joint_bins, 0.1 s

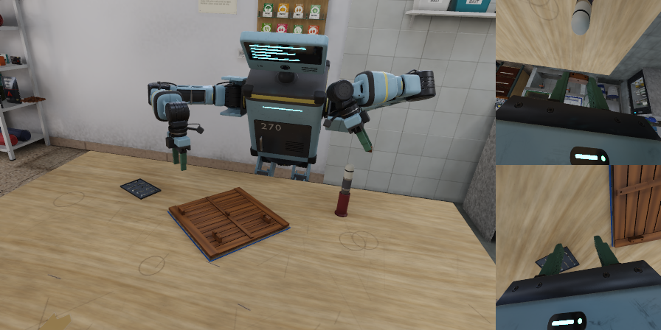R joints 126 64 -94 110 -87 90 -94, 481 -340 130, -1 0 -100, 66 76 -1, 58. L joints 160 50 -113 123 -83 115 -34, 423 334 278, 7 57 -82, -99 13 0, 35. Torso joints 353. Base. Camera 1517 170 646, -89 -20 -41, -24 97 4

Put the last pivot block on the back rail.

128 128 128 127 128 128 127 134 128 127 128 127 128 128 128 62 128 136 114 128
